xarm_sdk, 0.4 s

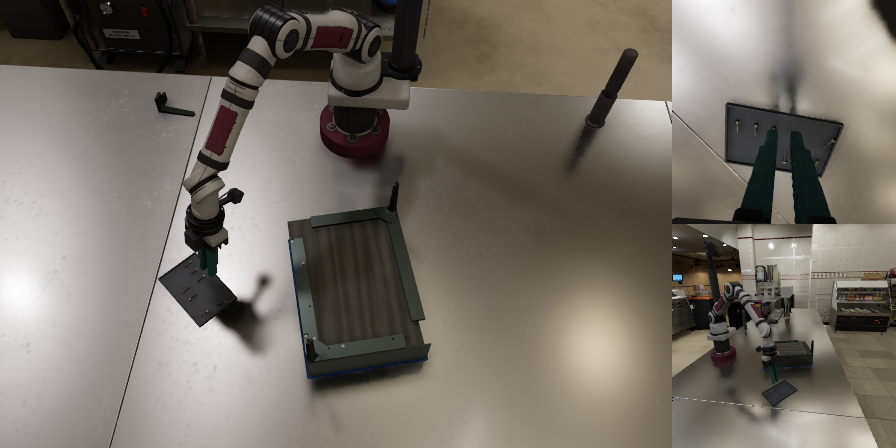R 428 -272 48, 14 -12 -98, 60 80 -1, 13. Camera 981 36 1108, -54 -5 -84, -8 100 0
arm.set_servo_cartesian([428.5, -272.3, 48.3, -179.3, 10.9, 143.2])
arm.set_gripper_position(134)

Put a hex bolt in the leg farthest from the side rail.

arm.set_servo_cartesian([426.3, -286.0, 38.9, -179.9, 12.0, 137.6])
